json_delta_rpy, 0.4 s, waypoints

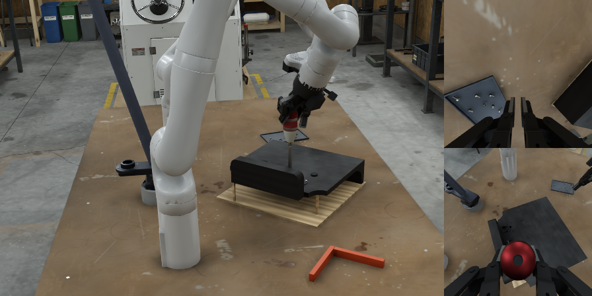R 365 -116 273, -28 50 -82, 88 47 0, 37. L 488 343 82, -24 -29 -93, -6 -95 31, 10. Camera 100 -1606 814, 5 92 -38, 100 -7 -4

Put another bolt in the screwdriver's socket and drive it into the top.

{"right": {"position": {"x": 0.1, "y": -0.1, "z": 0.8}, "grip": 0.32}, "left": {"position": {"x": -15.6, "y": 23.9, "z": -1.0}, "rotation": {"roll": 9.8, "pitch": 4.9, "yaw": 22.9}}}
